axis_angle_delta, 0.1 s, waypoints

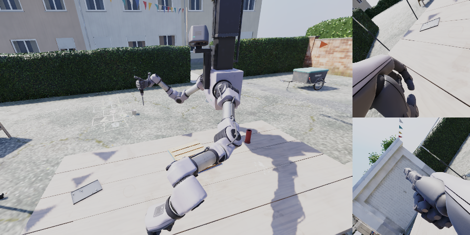R 570 -195 468, -29 95 5, 95 29 7, 0, tips 65 95 80, 21 35 64, 5 31 58, -11 29 54, -27 37 67. L 448 745 166, 0 0 -100, -98 22 0, 0, tips 15 -35 108, 22 -57 110, 5 -43 74, -11 -40 66, -27 -38 60. Base. Camera 398 1095 734, -6 -91 -41, -100 9 -5

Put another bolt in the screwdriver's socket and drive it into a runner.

right position: 0.1 0.0 0.1; rotation: -0.49 -0.28 0.83 0.9; thumb: -0.1 0.0 0.0; index: 0.0 0.3 -0.3; middle: 0.0 0.4 -0.2; ring: 0.0 0.1 -0.2; little: 0.0 0.1 -0.1
left position: 0.0 0.0 0.0; rotation: 0.33 -0.81 0.48 0.1; gripper: 0.0; thumb: 0.0 0.0 0.0; index: 0.0 0.0 0.0; middle: 0.0 0.0 0.0; ring: 0.0 0.0 0.0; little: 0.0 0.0 0.0
base: 0.9 3.1 -4.5
